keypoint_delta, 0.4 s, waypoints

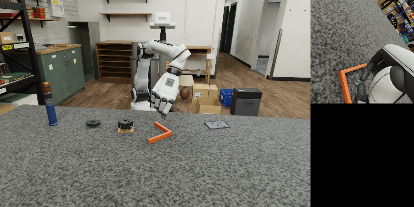R 45 396 861, -20 96 20, -28 14 -95, 1, tips 25 50 155, 26 79 157, 9 64 89, -15 61 79, -31 59 72. Base. Camera 487, 0 36 93, 100 -1 0

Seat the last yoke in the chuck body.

R399510494464479526459477538t501507497i501493496m500500500r500500500l501500500 B500500500
